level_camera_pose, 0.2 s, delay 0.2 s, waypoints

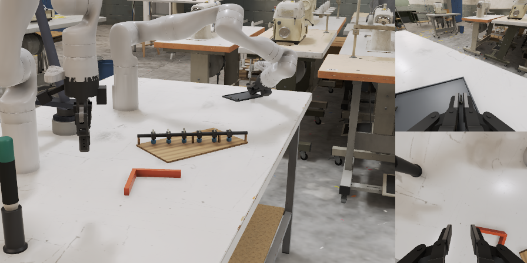R -250 394 1141, 0 100 -1, -15 1 99, 34. L 249 539 2214, -29 54 79, 94 0 35, 6. Camera 1326, 0 31 95, 100 -1 0
R438599535500600499485501599034 L562635804471554579594500535006

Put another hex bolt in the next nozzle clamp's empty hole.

L560631797470554579594500535005
